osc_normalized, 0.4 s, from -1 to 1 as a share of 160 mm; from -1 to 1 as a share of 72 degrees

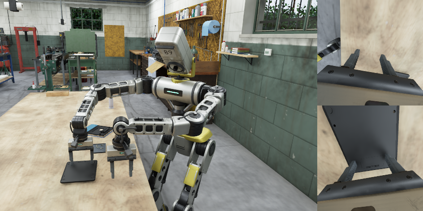R 529 -247 789, 1 0 -100, 76 -65 1, 83. L 559 61 857, 0 0 -100, 76 -65 0, 60. Base. Camera 1164 683 1395, -77 -57 -28, -60 80 2

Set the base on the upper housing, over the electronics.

[-0.257, 0.190, 0.003, -0.001, -0.001, -0.217, -0.53, 0.000, 0.000, 0.000, 0.000, 0.000, 0.000, -0.09, 0.000, 0.000, 0.000]
